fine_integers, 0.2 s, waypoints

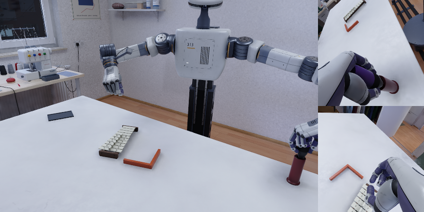R 520 -262 266, -11 30 -95, 94 34 0, 0, tips 17 37 106, 19 58 108, 6 44 74, -10 40 66, -22 39 59. L 509 489 151, -2 5 -100, 0 100 5, 28, tips 15 -22 124, 23 -65 125, 6 -65 125, -10 -44 56, -22 -42 51. Base. Camera 1380 239 617, -87 -32 -38, -35 94 1
51998,-26184,26642,-16492,-23476,-2664,0,1726,3674,10615,1875,5775,10771,618,4355,7395,-999,4007,6603,-2153,3900,5908,50941,48911,15144,35,-31189,-746,2798,1503,-2209,12394,2308,-6518,12537,648,-6495,12548,-1018,-4358,5622,-2161,-4175,5053,0,0,0

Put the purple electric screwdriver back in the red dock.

51997,-26177,26638,-16492,-23476,-2661,35,1731,3690,10629,1859,5703,10774,637,4347,7365,-999,4009,6630,-2136,3926,5890,50933,48925,15138,30,-31122,-838,3117,1503,-1909,12394,2308,-6818,12537,648,-6795,12548,-1013,-4351,5592,-2116,-4164,5116,-4,-12,1
